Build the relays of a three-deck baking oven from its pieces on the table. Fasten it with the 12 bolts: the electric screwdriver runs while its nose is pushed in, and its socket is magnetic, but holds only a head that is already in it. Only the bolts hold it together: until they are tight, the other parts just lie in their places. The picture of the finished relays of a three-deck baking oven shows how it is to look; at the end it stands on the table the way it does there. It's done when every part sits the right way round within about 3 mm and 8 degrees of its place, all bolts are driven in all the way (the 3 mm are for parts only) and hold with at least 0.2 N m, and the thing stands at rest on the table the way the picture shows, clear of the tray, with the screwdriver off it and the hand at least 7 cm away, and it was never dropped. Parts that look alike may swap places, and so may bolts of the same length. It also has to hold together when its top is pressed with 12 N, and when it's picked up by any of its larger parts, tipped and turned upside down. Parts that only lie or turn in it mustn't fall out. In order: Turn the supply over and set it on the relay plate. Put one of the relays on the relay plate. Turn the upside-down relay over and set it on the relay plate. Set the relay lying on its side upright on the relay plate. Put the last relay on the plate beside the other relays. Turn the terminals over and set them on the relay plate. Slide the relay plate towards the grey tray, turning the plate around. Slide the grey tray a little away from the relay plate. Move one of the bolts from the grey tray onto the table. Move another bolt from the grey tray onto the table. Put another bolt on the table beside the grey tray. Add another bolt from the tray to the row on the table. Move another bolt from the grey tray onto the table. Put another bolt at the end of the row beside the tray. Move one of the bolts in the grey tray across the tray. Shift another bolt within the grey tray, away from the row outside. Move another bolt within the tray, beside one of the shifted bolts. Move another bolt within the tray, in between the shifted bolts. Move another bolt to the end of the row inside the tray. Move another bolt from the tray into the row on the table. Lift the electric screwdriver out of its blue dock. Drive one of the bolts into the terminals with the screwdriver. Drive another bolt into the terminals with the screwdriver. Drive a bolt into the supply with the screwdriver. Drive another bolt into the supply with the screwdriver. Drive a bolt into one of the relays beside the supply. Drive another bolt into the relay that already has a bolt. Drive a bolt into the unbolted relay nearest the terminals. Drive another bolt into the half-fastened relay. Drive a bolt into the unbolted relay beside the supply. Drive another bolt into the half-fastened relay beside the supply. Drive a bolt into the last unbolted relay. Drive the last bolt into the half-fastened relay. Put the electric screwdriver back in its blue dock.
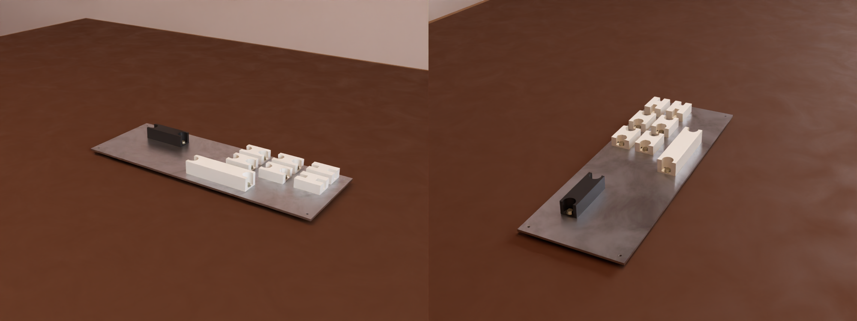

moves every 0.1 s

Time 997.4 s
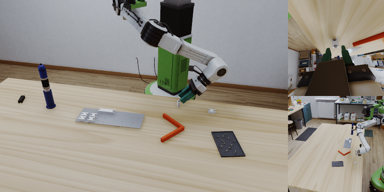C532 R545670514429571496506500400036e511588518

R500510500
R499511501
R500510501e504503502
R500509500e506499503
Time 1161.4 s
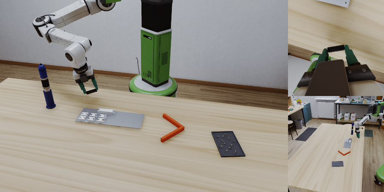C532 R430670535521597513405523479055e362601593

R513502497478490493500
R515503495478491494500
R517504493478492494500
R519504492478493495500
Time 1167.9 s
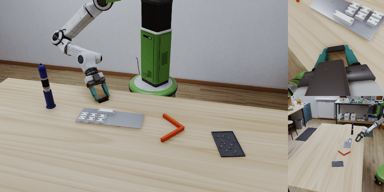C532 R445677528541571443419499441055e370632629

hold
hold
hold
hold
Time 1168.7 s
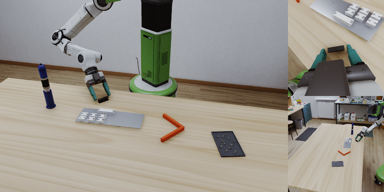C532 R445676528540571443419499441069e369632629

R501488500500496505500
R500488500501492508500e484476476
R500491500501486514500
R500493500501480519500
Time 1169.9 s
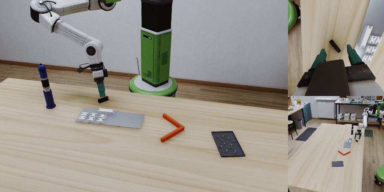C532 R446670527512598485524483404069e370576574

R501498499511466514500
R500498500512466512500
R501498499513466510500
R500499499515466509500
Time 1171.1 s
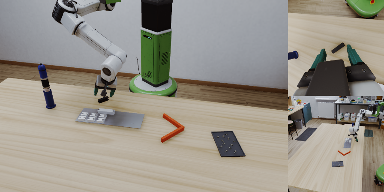C532 R447670526470584544595522523069e408571546

R500502500523473495500e527522491
R501503500521477495500
R500504500517482496500
R500505500513488496500
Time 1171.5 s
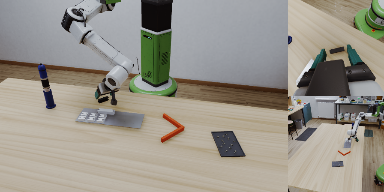C532 R447671526460573556584504555069e418580543

R500504500507493498500
R500502500
R500501500500499500500
hold
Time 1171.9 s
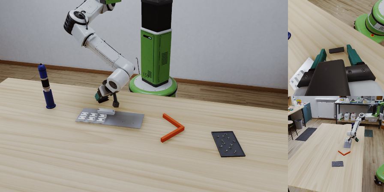C532 R447672526459571557581500559069e420583543

hold
R500500500500500500500
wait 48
R500500500
R500502500
R500505500
R500507499
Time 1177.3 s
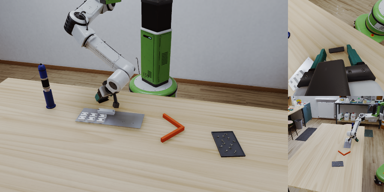C532 R447673526459571557581500559069e421584543

R500508499
R500509500
R500507500
R500504500
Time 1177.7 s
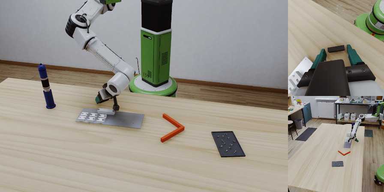C532 R447677525459571557581500559069e422587543

R500502500
hold
hold
R500499500500500500476
hold
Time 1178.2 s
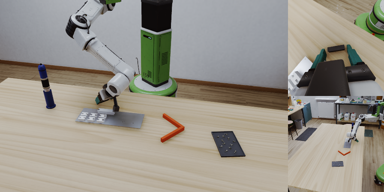C532 R447678525459571557581500559069e422587543

hold
R500500500
hold
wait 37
R500498500
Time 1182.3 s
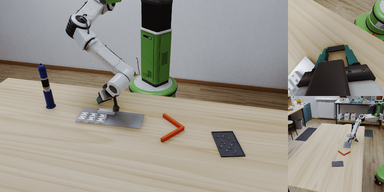C532 R447677525459571557581500559055e422587543

R501495500
R502491498498501500500
R504488496495501501500e498485499
R507486492490502501500
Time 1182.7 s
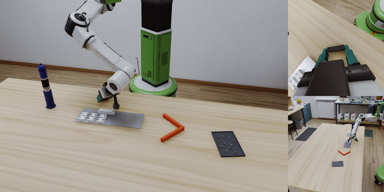C532 R447674524459573555582502558055e421584543

R511486488485503502500
R513487484481504502500
R514488481478505501500e498476500
R515491479477505500500
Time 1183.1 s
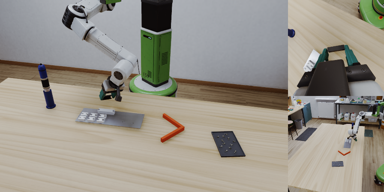C532 R453669518459583537584519550055e420575543

R516494478477506500500
R516496479477506499500e500486501
R516494479476506498500
R517496479477506497500
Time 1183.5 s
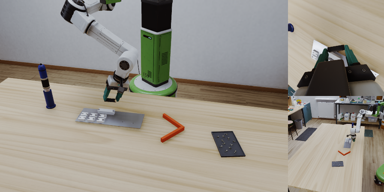C532 R459667509462592510588533534055e420568543

R517497478477507496500
R517499479477507495500e500496500
R516499479477506494500
R517500478478506493500
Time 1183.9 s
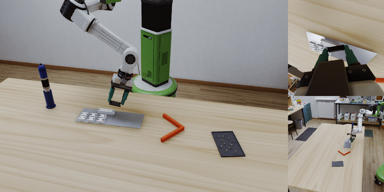C532 R466666500468593482593535513055e420567543

R516502478478506492500
R517502478478506490500
R517503478478506489500e498515500
R517504478479506489500
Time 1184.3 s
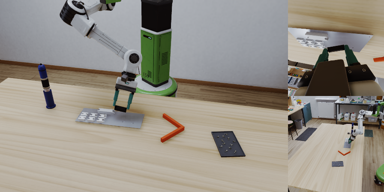C532 R473667490477587456597523495055e419572543

R516506479480505489500
R515507480481504489500
R512508483484503490500
R509508488488502493500
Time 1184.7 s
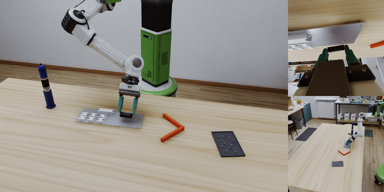C532 R480670482486575436599505484055e418583543

R505507492492502495500
R503505496
R501504499e498511502
hold
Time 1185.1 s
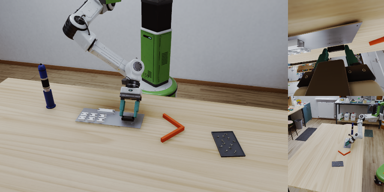C532 R482672480488571431598500483055e418589544

R499500500499500500500
hold
hold
hold
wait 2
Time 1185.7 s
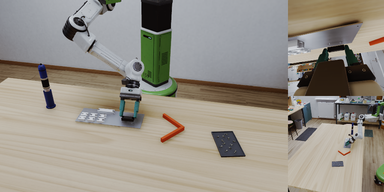C532 R481672480488571430598500483055e418589544

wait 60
R500501500
R500503500
R500505501
R500505501
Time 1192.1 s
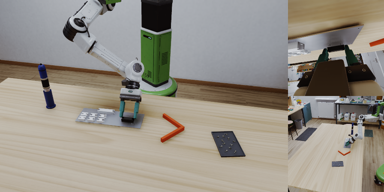C532 R481674480488571430598500483055e418590544

R500505500
R500504499
R500503500
R501503500500499500500
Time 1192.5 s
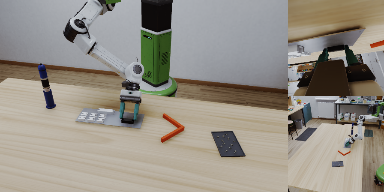C532 R481675480488571430598500483055e418592545

hold
R500501501
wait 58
R500501500500500500515
R500501500500500500507
hold
hold
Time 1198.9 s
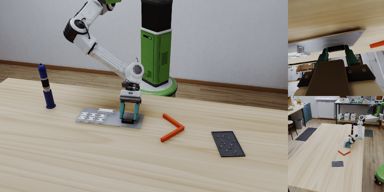C532 R481676480488570430599500483055e418592545

hold
hold
hold
R500497501
R500493501
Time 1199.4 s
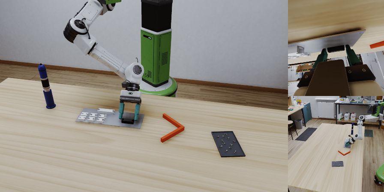C532 R481676480488570430599500483062e418592545

R500485500
R501479500
R501474500
R500476500
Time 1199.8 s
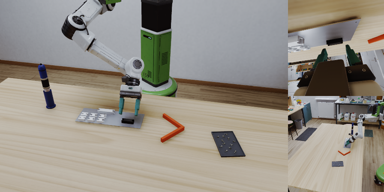C532 R481668480488570430599500483062e416587544

R500481500e498484499
R500488501
R500494500
hold
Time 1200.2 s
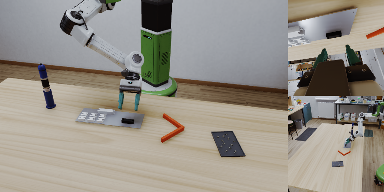C532 R481662480488570430599500483062e416583544

hold
hold
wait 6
B499502500
B498505500
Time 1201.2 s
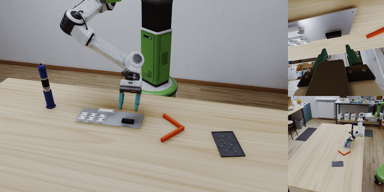C532 R482662480488570430599500483062e416583544

B498510500
B497514500
R500500500 B495518500
B493522500
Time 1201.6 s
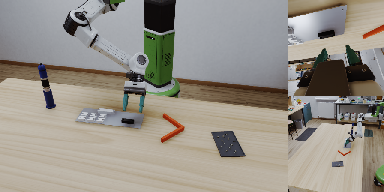C532 R488662476488570430599500483062e421583540

B492526500
B492530501
B491533501
B490536500
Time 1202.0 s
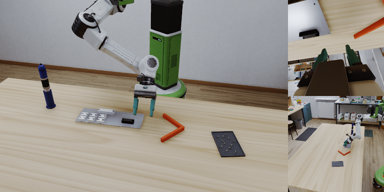C532 R500662468488570430599500484062e433583533

B489539500
B488542501
B488544501
B487545500
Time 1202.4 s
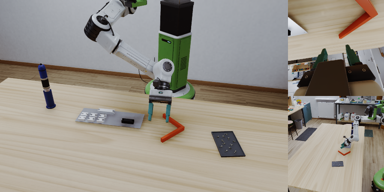C532 R517662457489570430599500484062e449583522

B487547500
B487549501
B486550501
B486550500
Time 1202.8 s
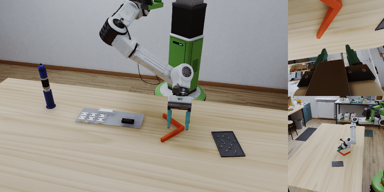C532 R536662445489570430599500484062e467583510

B486549500
B486549501
B486549501
B487548500
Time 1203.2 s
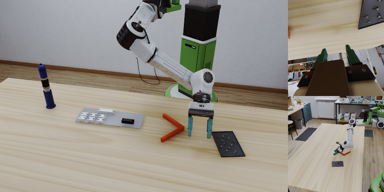C532 R555662432489570430599500484062e487583498

B487546500
B487545501
B488543501
B489540500
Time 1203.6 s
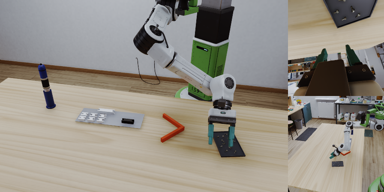C532 R572662421489570430599500484062e504583486

B490537500
B491534500
B491531500
B492527501
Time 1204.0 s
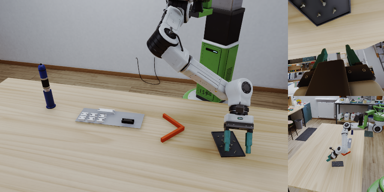C532 R585662413489570430599500484062e518583478

B493523501
B495520500
B496516500
B497511500
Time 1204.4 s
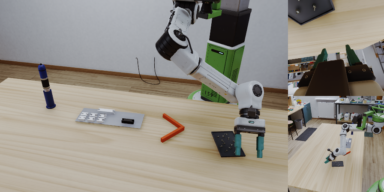C532 R592662408489570430599500484062e526583472

B498507500
hold
hold
hold
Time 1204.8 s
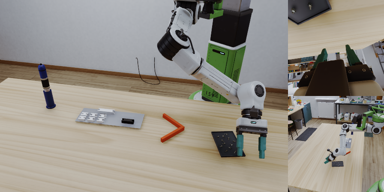C532 R593662408489570430599500484062e527583471

hold
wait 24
R500500500500500500504
R497500501500502498500
R493499503500504496500
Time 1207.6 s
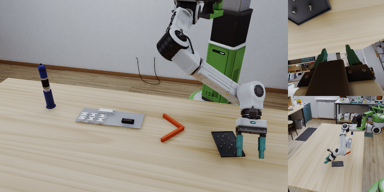C532 R592662408489571430598498482062e527583472

R486499507501508492500
R478500511501513487500
R468501515502519482500
R461500519502523478500
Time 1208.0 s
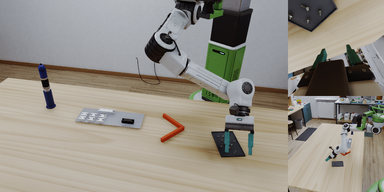C532 R582662413489574434590478461066e515587476

R458499520502526477500e453518528
R458500520502527477500
R458501520502527478500
R456502521503528478500
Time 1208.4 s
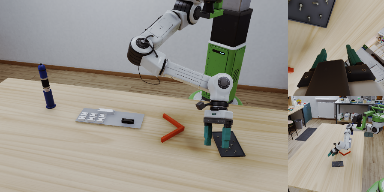C532 R564662422490580440556455431066e496596490

R456501521503528479500e463521540
R456500520503529480500
R457499520503529480500
R458500520503529481500
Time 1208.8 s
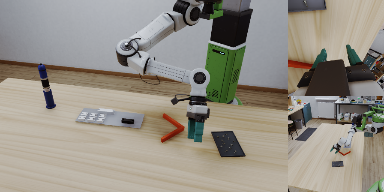C532 R545662431492585447507448415066e482605508

R457502521503530482500
R456502520503531482500e483518545
R456501520503531482500
R457501520503531483500
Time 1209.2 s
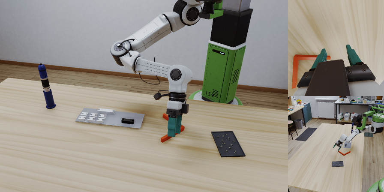C532 R527663440493589454456456422066e475614527

R458501521504531484500
R457501521504531485500
R457501521504532486500
R457501522504532486500e500511533
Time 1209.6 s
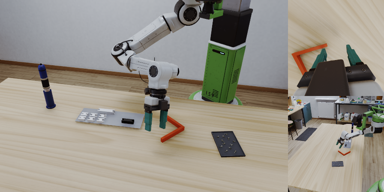C532 R509664449494593463417474450066e473621544

R457501521504532487500
R457502521504533488500
R458502520504533488500
R457502520504533489500e503507519
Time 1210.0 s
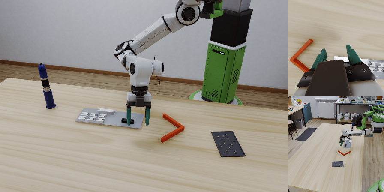C532 R491664458495595470400493494066e475626556

R457501520505533490500
R457501521505534490500
R458501521504534491500
R458502520504534492500
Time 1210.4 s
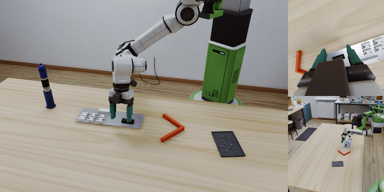C532 R473665467496598478410506543066e477629562

R458502520505534493500e500500505
R456501520505534493500
R456501521505535494500
R457504521505535495500
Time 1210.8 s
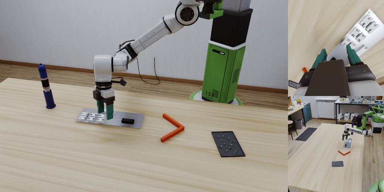C532 R455666475498599487443509582066e477629563

R457505521505534496500e497496499
R458506521505534496500
R459507520505534497500
R462510518505532498500
